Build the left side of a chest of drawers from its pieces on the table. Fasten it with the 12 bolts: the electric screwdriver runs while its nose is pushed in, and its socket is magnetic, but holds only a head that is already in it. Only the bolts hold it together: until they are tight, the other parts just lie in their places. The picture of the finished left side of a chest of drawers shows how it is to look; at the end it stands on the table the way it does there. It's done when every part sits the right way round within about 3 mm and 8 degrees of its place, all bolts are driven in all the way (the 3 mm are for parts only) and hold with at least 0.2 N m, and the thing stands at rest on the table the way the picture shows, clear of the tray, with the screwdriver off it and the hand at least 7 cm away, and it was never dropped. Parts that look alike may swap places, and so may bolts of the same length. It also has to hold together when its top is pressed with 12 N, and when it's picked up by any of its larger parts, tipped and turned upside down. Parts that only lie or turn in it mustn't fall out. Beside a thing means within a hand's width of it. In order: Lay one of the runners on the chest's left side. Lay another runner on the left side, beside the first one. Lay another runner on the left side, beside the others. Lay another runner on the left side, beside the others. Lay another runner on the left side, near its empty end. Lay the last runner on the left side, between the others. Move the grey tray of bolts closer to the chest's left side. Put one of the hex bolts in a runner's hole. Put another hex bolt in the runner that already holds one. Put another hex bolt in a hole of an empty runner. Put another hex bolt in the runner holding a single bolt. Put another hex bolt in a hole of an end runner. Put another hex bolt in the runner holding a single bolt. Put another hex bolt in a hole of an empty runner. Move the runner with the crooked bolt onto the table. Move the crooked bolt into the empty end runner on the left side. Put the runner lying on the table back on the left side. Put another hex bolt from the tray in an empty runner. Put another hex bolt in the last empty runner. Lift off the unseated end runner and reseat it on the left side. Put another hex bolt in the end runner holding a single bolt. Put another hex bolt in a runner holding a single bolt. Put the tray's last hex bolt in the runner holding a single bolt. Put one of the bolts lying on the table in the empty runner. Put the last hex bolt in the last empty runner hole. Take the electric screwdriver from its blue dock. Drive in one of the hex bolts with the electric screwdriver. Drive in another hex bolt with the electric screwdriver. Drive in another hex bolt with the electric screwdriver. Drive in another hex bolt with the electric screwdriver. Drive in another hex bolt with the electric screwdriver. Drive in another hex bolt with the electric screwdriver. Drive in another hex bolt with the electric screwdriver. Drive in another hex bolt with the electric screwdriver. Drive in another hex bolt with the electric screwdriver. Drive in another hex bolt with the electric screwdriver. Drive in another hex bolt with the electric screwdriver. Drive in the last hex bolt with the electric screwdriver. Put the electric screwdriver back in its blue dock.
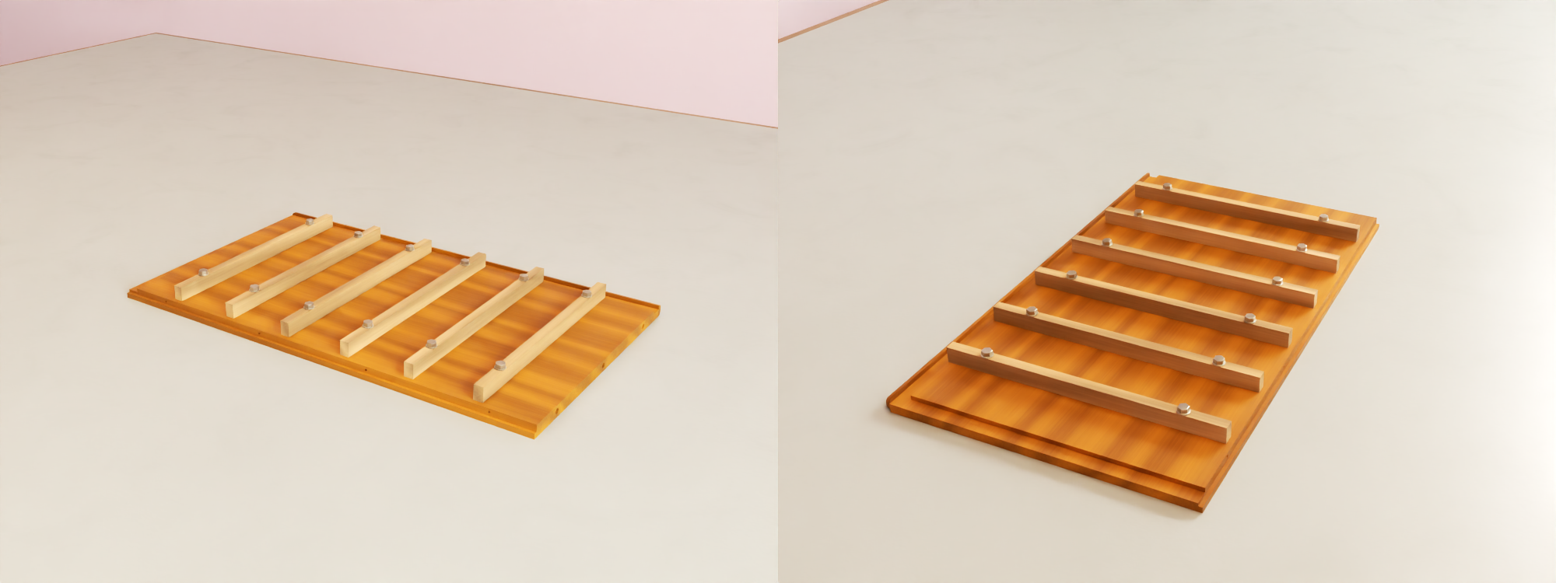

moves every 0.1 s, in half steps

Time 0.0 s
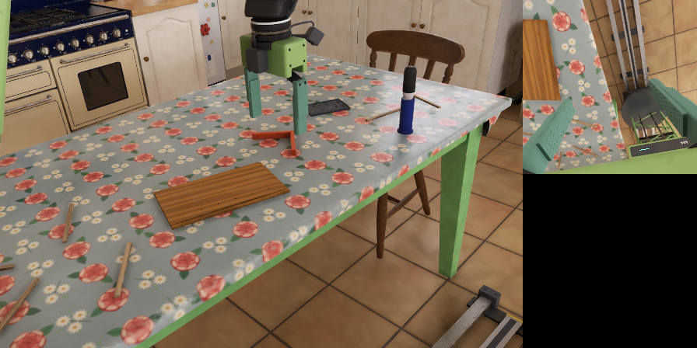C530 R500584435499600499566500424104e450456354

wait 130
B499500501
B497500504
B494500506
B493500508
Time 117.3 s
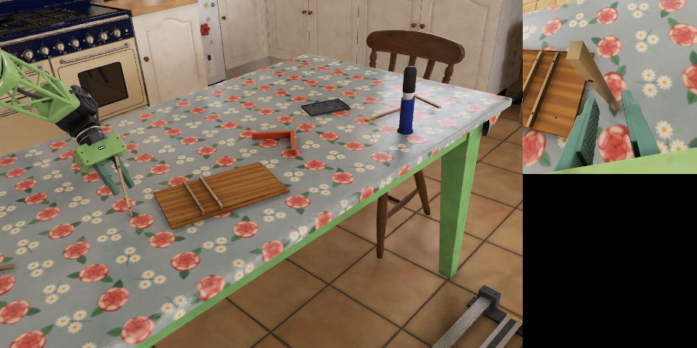C530 R408644482551572453431501427030e367542412

R500500498500538498500
R500500500500534498500
R498500500500528500500
R500500500500520500500
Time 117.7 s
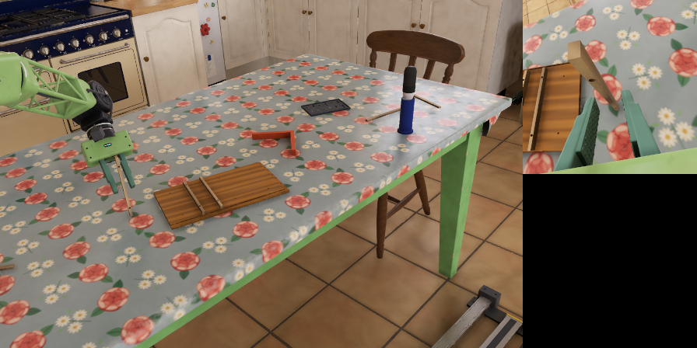C530 R407644482536572441414501448030e372550415

R500502500498512500500
hold
hold
hold
hold
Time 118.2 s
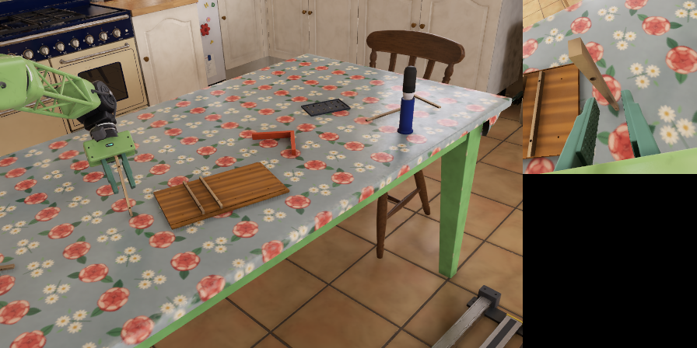C530 R407644482534572439413501451030e373553416

hold
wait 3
R500500500500500500470
hold
hold
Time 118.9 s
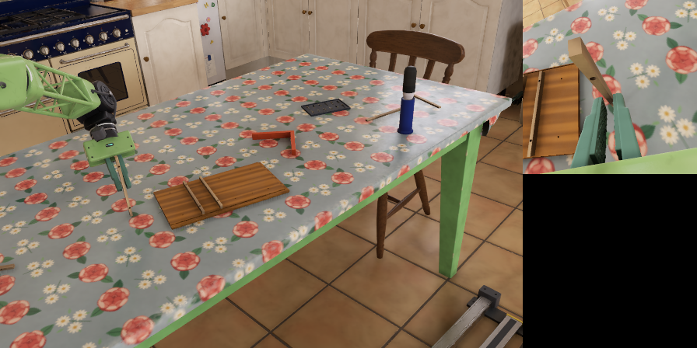C530 R407644482534572439413501451006e373553416

hold
hold
hold
hold
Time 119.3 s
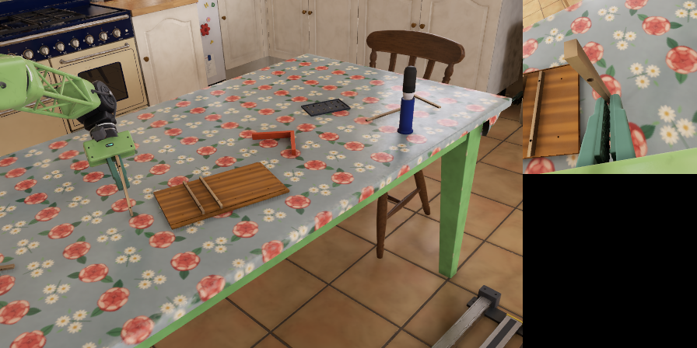C530 R407644482534572439413501451004e373553416

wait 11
R498496500
R498490500
R498482500502500500500
R500472500
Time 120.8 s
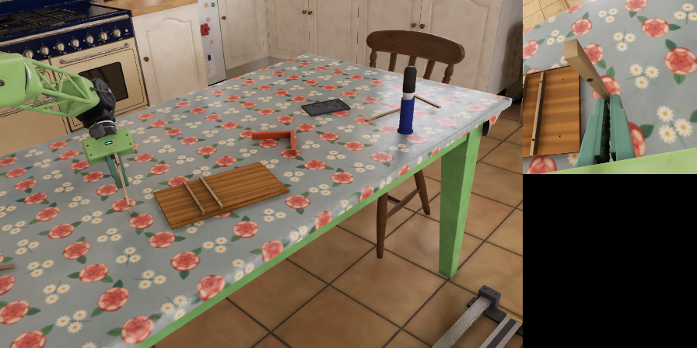C530 R407643482534572439413501451004e373552415

R502466500504500501500
R507468503509500505500
R511476504516502510500
R515494508525502514500
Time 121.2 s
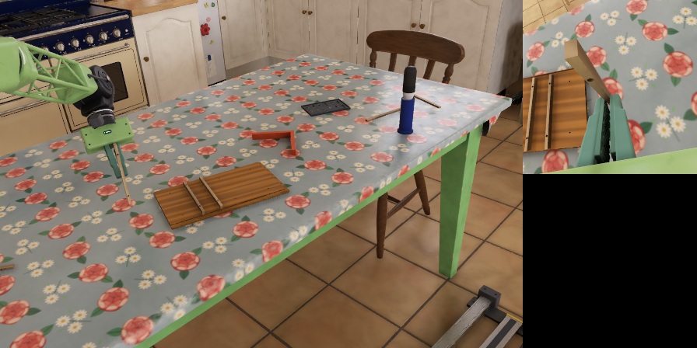C530 R408636482532577444412501452004e374544413

R518504511531502515500
R520510511535502517500
R520514513537500518500
R522514513537500518500
